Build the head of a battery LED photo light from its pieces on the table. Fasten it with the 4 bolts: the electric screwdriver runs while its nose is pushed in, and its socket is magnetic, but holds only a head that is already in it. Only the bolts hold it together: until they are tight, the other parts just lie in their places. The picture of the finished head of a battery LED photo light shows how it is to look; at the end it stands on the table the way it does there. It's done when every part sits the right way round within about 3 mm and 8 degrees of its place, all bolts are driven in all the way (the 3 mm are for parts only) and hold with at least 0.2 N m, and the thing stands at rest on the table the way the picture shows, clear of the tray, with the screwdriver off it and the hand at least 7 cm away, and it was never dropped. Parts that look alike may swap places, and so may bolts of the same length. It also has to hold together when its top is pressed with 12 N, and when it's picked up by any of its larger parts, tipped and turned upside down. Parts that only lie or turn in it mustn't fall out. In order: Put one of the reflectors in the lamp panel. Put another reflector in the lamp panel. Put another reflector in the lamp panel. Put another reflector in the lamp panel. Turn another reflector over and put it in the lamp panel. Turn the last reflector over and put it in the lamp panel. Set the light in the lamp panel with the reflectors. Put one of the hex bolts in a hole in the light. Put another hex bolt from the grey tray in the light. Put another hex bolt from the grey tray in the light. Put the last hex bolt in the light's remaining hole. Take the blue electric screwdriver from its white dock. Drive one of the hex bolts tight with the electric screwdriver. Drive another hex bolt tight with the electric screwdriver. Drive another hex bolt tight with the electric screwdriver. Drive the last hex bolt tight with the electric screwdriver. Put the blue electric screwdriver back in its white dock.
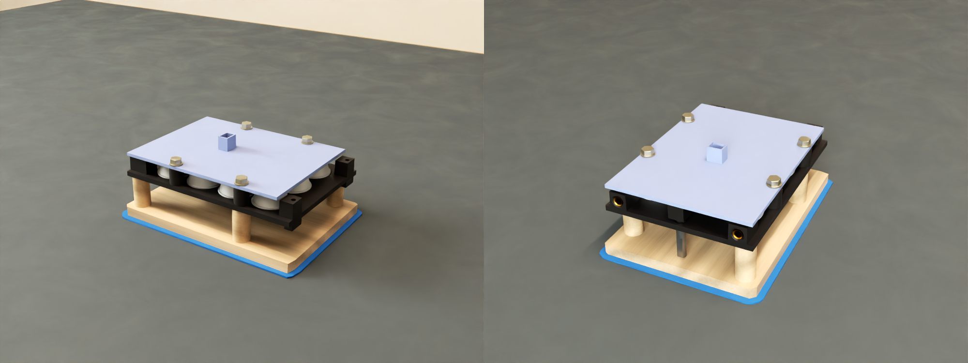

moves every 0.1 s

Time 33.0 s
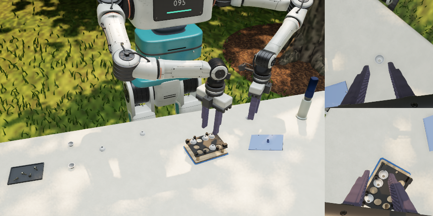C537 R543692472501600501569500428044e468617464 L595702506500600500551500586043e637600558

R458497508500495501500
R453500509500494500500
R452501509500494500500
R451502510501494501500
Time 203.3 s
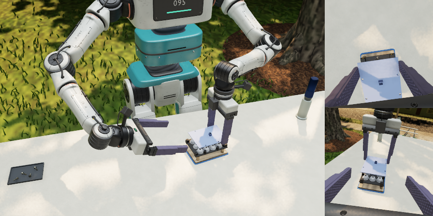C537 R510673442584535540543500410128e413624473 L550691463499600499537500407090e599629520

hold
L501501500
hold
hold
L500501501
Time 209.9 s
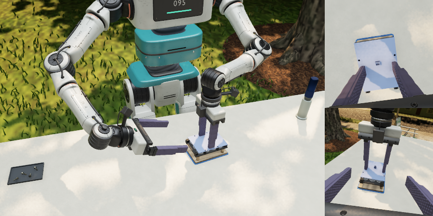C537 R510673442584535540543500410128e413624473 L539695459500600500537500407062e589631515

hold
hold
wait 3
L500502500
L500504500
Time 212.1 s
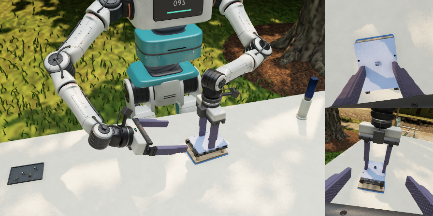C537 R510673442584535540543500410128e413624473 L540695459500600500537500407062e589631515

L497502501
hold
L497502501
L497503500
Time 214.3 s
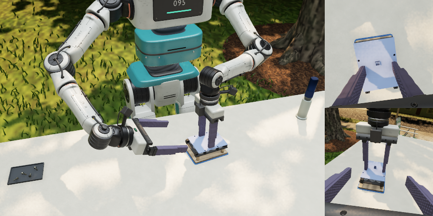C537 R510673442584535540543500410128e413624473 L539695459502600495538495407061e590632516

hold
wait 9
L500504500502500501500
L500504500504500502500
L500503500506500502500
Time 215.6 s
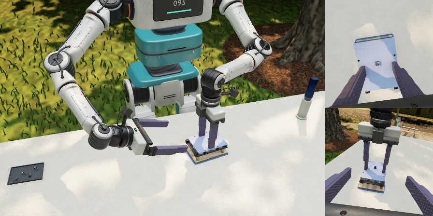C537 R510673442584535540543500410128e413624473 L539695459500600500538500407061e589631516

L500501500506500502500
L500501500504500502500
hold
hold
hold
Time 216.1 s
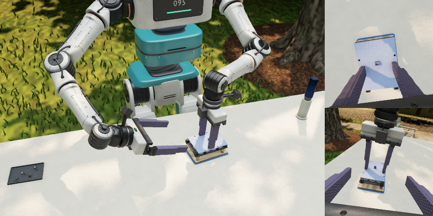C537 R510673442584535540543500410128e413624473 L539695459498600504537505407061e588630514

hold
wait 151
R499500500500500500472
R494501499500500502500 L500499501
R486502498499501504500 L500494501
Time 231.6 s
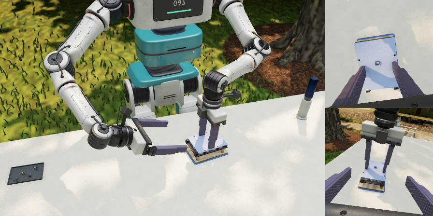C537 R509673442584536540543500410128e412623473 L539695459498600504537505407062e588630514

R473502497499501507500 L501488500500504501500
R461502497498501510500 L501485500499509503540
R452504496498502513500 L503487500498518506540
R447505496497502515500 L505490500496528508540
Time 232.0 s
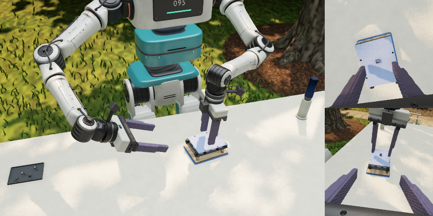C537 R493674440579549537540504409100e403617477 L540690459494600503523505403062e591629515

R444505496497502515500 L506494500494535509540
R443505495497502515500 L506497501491540511540
R444505495497502515500 L507499501489542511540
R444503495497503515500e483481513 L507499501487542510523
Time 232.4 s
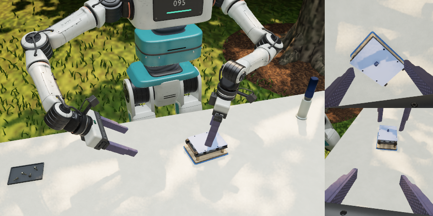C537 R469677438567568531536508407100e394609483 L543688459479598498466491407126e602628521

R444503495497503515500 L507499501486541509500
R444503495497503515500 L507498501484541509500
R444504495496503515500 L507498500482540509500
R443504495496503515500 L508497500480539508500
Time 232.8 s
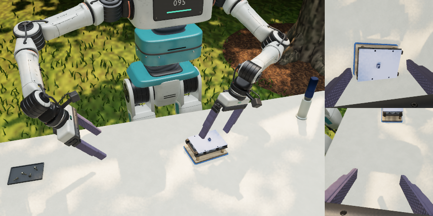C537 R444678435551583524529510405100e387603489 L546687459463593492422465449128e610629529

R443504494496504515500 L507498501478539507500
R442503494495504514500 L507498501476538507500
R442503494495504514500 L508498501475537506500
R442503494495504515500 L508497501473536505500
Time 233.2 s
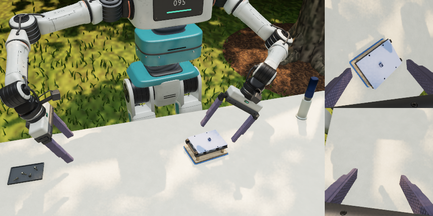C537 R418679433533593515521508403100e383599495 L549686460448584486415449514128e616631537

R443502494495504515500 L507497501472535505500
R444502495495504514500 L507497501471533505500
R445502495495504514500 L508497501469532504500
R447504495494504513500 L508497501468530503500
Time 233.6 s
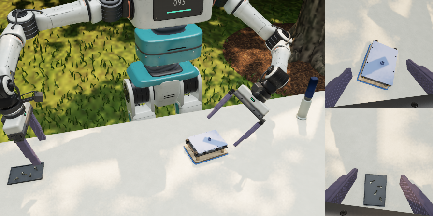C537 R393680430513599506513505401100e380597500 L553684461434573481441465572128e619634545

R457509496495503511500 L507497500470526503500
R468515497497503508500 L506498501474522502500
R483519498498502505500 L504499501481515501500
R492520499 L502500500489508501500
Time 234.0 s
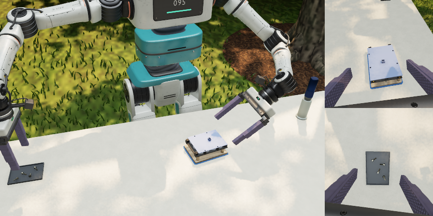C537 R379685429502600501508501400100e379597501 L555683461426563478467494594128e619638550

R498515500 L501500500495504500500
R500509500 L500500500499501500500
hold
R500501500
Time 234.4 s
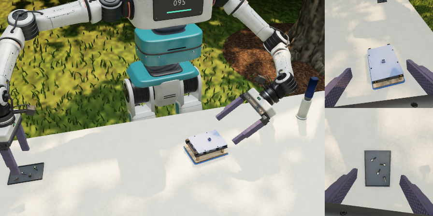C537 R378691429501600500508500400100e380598500 L555683461424561477472500596128e619638550

hold
hold
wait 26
R500500500500502500500
R500499499499505500460
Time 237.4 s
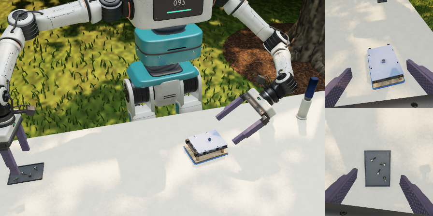C537 R378691429501600500506500400100e380598500 L555683461424561478472500596128e619638550

R501498498498513500460
R503499497498523499460
R504500496497532498460
R504501495497539498460
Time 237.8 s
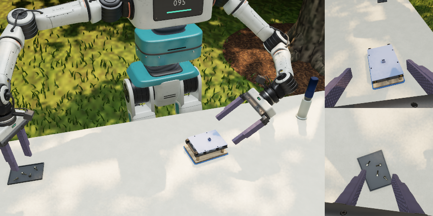C537 R380691427502600496467497406060e379597501 L555683461424561478472500596128e619638550

R504501495497542497470
R505502495496544497500
R505503495496543496500
R505503495497542495500
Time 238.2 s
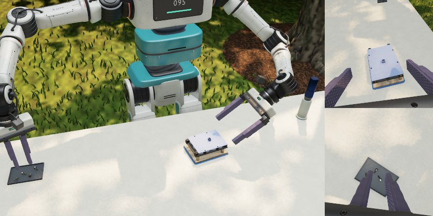C537 R381692425502600490421496439030e379597502 L555683461424561478472500596128e619638550

R504506495497536495500
R503512497498528496500
R501517499499518498500
R501519499499508499500
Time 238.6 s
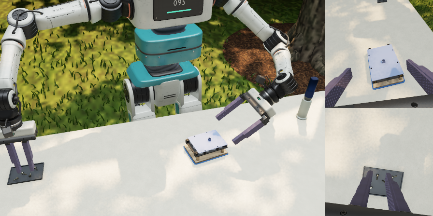C537 R382697424503599486402500479030e379598502 L555683461424561478472500596128e619638550

R500517499
R500512500
R500506500500500500500
hold
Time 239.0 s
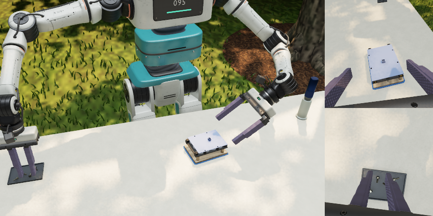C537 R383702424503599486402501480030e380599500 L555683461424561478472500596128e619638550

hold
R500500500
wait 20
R500500500500500500482
R500501500500501500500
R500502500
R500504500500501500500
R501505500500502500500
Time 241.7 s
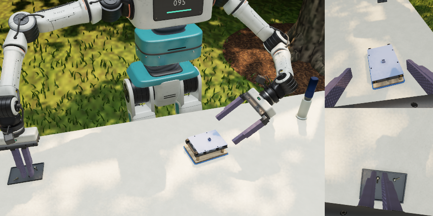C537 R383703424503599486402501481012e380600500 L555683461424561478472500596128e619638550

R501505499
R500504499500501500500
R500503500
R500503500
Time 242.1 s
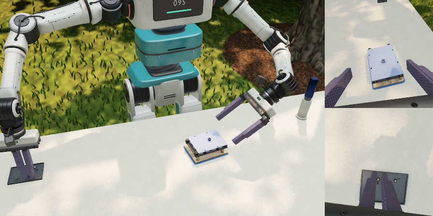C537 R383705424503599486401501483012e380601499 L555683461424561478472500596128e619638550

R500503499
R500503499
R501504500
R500504500
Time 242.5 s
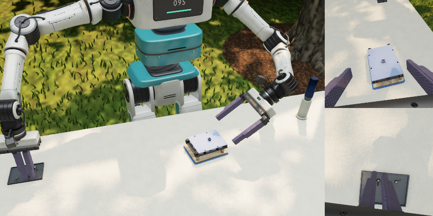C537 R383706424503599486401501483012e381601498 L555683461424561478472500596128e619638550

hold
R500500500
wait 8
R500500500500500500488
hold
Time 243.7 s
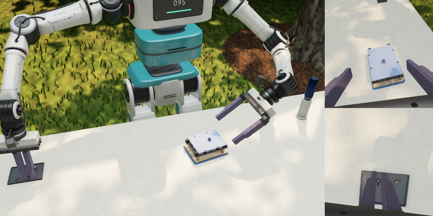C537 R383706424503599486401501483012e381601498 L555683461424561478472500596128e619638550

hold
hold
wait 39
R500498500
R500495500
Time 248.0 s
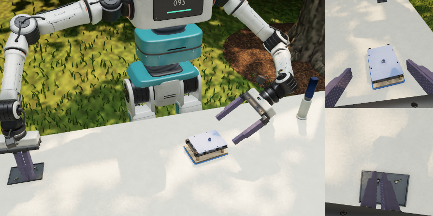C537 R383706424503599486401501483008e381601499 L555683461424561478472500596128e619638550

R502490500
R506484501500498499500
R515482502501496496500
R527483504501493494500
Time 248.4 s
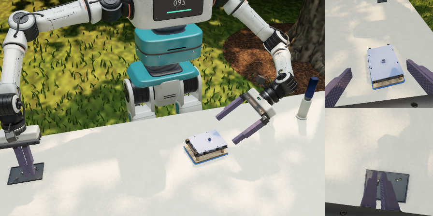C537 R386700424506599487402503480008e380599501 L555683461424561478472500596128e619638550

R540488506501490491500
R550492509500487489500
R556495509500486487500
R557496509499485487500
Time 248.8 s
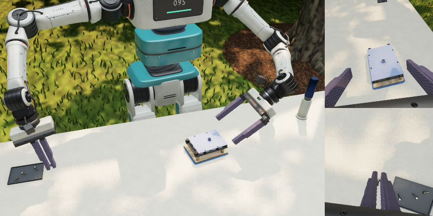C537 R407695427523597489409517463008e379598502 L555683461424561478472500596128e619638550

R558496510499485486500
R558496510498486486500
R557495508497486486500
R557495509496486486500
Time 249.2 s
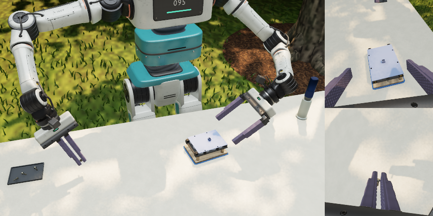C537 R432694432544590494425533443008e380600500 L555683461424561478472500596128e619638550

R557495509496487486500
R557494509495487486500
R557494509495487486500
R557493509494488486500
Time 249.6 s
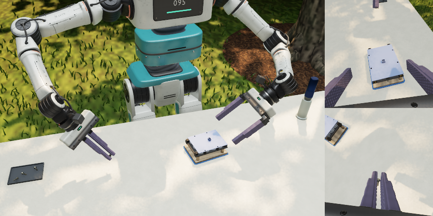C537 R457691436562578498446542427008e383604496 L555683461424561478472500596128e619638550

R557493509493488486500
R556493509493489486500
R556493509493490485500
R556493510492490485500
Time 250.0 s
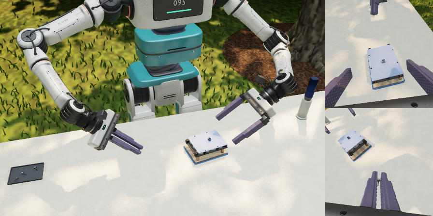C537 R482688440577563503468543415008e388612491 L555683461424561478472500596128e619638550

R556493509491490485500
R555493509491491485500
R554493509491492485500
R554493509490493485500
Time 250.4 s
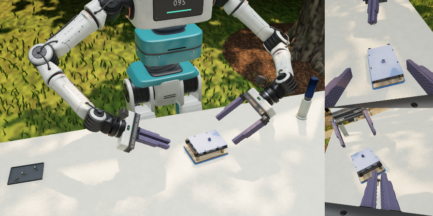C537 R507685444589545508490535407008e397625487 L555683461424561478472500596128e619638550

R554493509490493484500
R554493508490494484500
R554492508489495485500
R554492509489496485500
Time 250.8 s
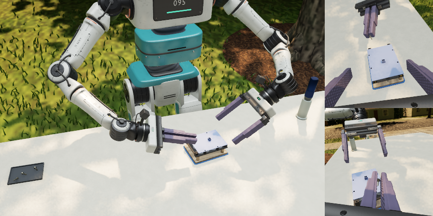C537 R531681448596524511507520402008e411640486 L555683461424561478472500596128e619638550

R549496508491496486500
R539502507492497489500
R527509505494499492500
R515514503497500495500
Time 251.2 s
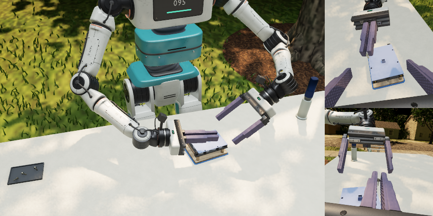C537 R548682451599508514513507401008e428652488 L555683461424561478472500596128e619638550

R507515501499500498500
R502512501
R500507500
R500503500
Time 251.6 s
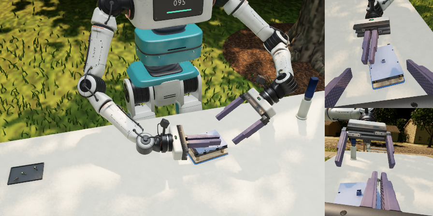C537 R550687451599506514513506401008e432654490 L555683461424561478472500596128e619638550

hold
hold
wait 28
R500501500
R500502500499500500500
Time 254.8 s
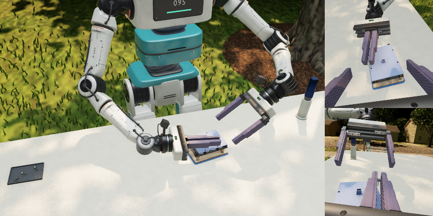C537 R550687451599506514513505401008e432654490 L555683461424561478472500596128e619638550

R500503501
R500504502500500501500
R500504502500500501500
R500504501
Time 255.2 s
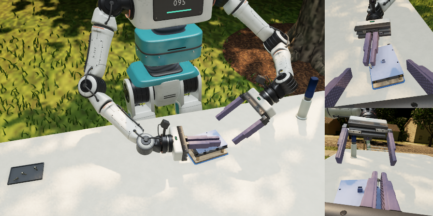C537 R550689452599507514513505401008e432655490 L555683461424561478472500596128e619638550

R500503500
R500502500
R500502500
R500503500
